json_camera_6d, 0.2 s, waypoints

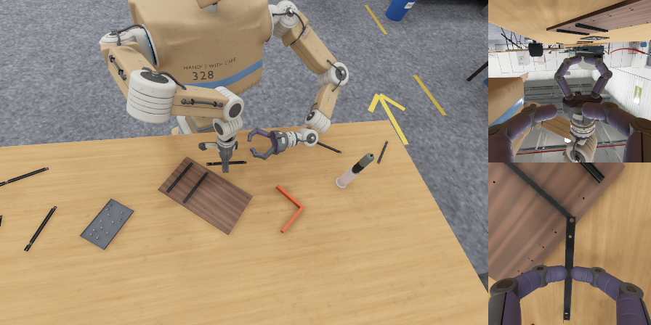R -76 3 915, -12 49 86, -13 -87 48, 4, tips 0 -11 130, 0 9 131. L 16 -64 897, -96 14 -22, 23 86 -45, 28, tips 0 22 130, 0 -22 130. Base. Camera 1637, 12 -49 -86
{"right": {"position": [-0.076, 0.003, 0.915], "rotation": [-0.984, 0.051, -0.170, -0.128, -0.869, 0.478], "gripper": 0.004, "thumb": [0.000, -0.011, 0.130], "index": [0.000, 0.009, 0.131]}, "left": {"position": [0.016, -0.064, 0.897], "rotation": [-0.123, 0.489, 0.864, 0.231, 0.860, -0.454], "gripper": 0.028, "thumb": [0.000, 0.022, 0.130], "index": [0.000, -0.022, 0.130]}, "base": [0.000, 0.000, 0.000]}

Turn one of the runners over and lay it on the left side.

{"right": {"position": [-0.078, 0.033, 0.904], "rotation": [-0.936, 0.231, -0.266, -0.330, -0.839, 0.432], "gripper": 0.000, "thumb": [0.000, -0.003, 0.125], "index": [0.000, -0.004, 0.123]}, "left": {"position": [0.016, -0.064, 0.897], "rotation": [-0.123, 0.488, 0.864, 0.231, 0.861, -0.453], "gripper": 0.028, "thumb": [0.000, 0.022, 0.130], "index": [0.000, -0.022, 0.130]}, "base": [0.000, 0.000, 0.000]}
